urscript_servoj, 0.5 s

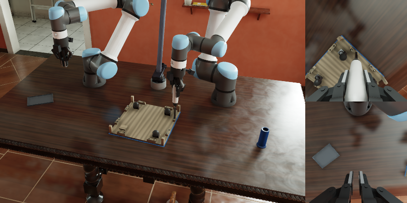R joints -36 -37 125 88 90 -31, 330 -454 275, 0 0 -100, 9 100 0, 11. L joints 19 -17 127 112 89 -31, 351 175 199, 2 -3 -100, 77 64 0, 30. Camera 1724 401 1075, -80 -20 -56, -25 97 1
servoj([-0.6350, -0.6438, 2.1836, 1.5416, 1.5721, -0.5438]) # right
rq_move(222) # right
servoj([0.3248, -0.2920, 2.2110, 1.9522, 1.5493, -0.5473]) # left
rq_move(167) # left

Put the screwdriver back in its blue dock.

servoj([0.3259, -0.2925, 2.1990, 1.9346, 1.5508, -0.5463]) # left
rq_move(255) # left
